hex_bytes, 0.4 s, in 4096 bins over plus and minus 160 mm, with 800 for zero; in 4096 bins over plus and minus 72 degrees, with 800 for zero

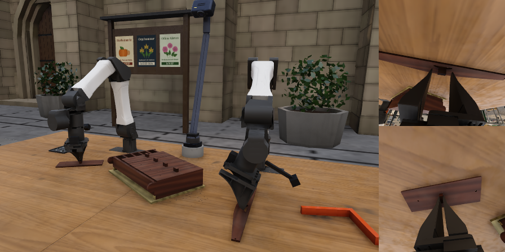R -438 345 1056, -1 100 1, 98 0 19, 7. L 156 345 693, -35 93 13, -36 0 -93, 42. Camera 368, 0 19 98, 100 -1 0

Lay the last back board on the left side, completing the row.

7D87DE75683E7BB807FB18008008008008008006FE
